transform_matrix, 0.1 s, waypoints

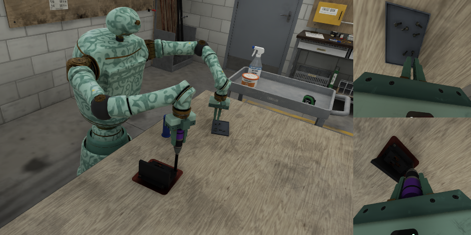R 616 -208 173, 1 0 -100, 45 89 0, 35. L 577 285 41, 0 0 -100, -93 -36 0, 8. Base. Camera 1030 -970 784, -43 75 -50, 84 53 9
right matrix: -0.894 0.447 0.009 0.616 0.447 0.894 -0.002 -0.208 -0.009 0.002 -1.000 0.173; gripper: 0.035
left matrix: 0.360 -0.933 0.003 0.577 -0.933 -0.360 0.002 0.285 -0.001 -0.004 -1.000 0.041; gripper: 0.008
base: 0.000 0.000 0.000

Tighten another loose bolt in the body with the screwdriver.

right matrix: -0.891 0.455 0.004 0.616 0.455 0.891 -0.002 -0.208 -0.004 0.000 -1.000 0.167; gripper: 0.025
left matrix: 0.361 -0.933 -0.001 0.577 -0.933 -0.361 -0.002 0.285 0.001 0.002 -1.000 0.041; gripper: 0.009
base: 0.000 0.001 0.000
